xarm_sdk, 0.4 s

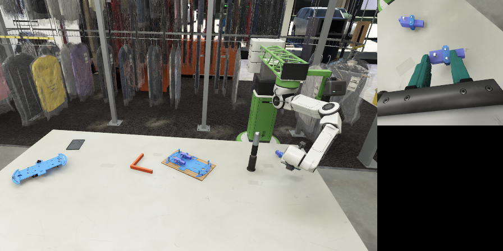R 745 -34 77, -66 32 -68, 48 87 -5, 38. Base. Camera 1769 -512 810, -88 -6 -46, -8 100 2
arm.set_servo_cartesian([745.0, -34.2, 76.6, -175.6, -46.9, 147.9])
arm.set_gripper_position(340)
base.move(0.0, 0.0, 0.0)

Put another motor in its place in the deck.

arm.set_servo_cartesian([745.1, -34.2, 81.6, -175.6, -46.9, 147.9])
arm.set_gripper_position(230)
base.move(0.2, 0.1, 0.0)
